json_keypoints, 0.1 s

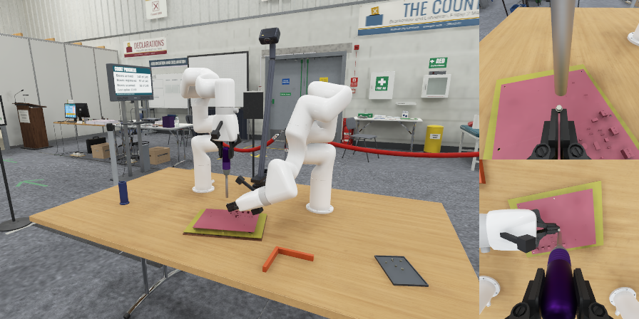R 396 17 315, 0 0 -100, 10 -100 0, 31. L 398 43 89, 0 -90 -43, -100 0 0, 2. Camera 1371 569 547, -87 -44 -23, -45 89 -1
{"right": {"points": [395.6, 16.5, 435.2, 393.5, 42.4, 315.2, 398.6, -8.8, 315.1]}, "left": {"points": [397.4, 151.8, 140.0, 386.8, 43.4, 88.6, 408.6, 43.5, 88.5]}}

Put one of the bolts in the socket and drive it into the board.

{"right": {"points": [395.6, 16.5, 434.6, 395.1, 26.8, 314.7, 397.0, 6.8, 314.6]}, "left": {"points": [397.4, 151.8, 140.0, 387.8, 43.3, 88.7, 407.8, 43.4, 88.6]}}
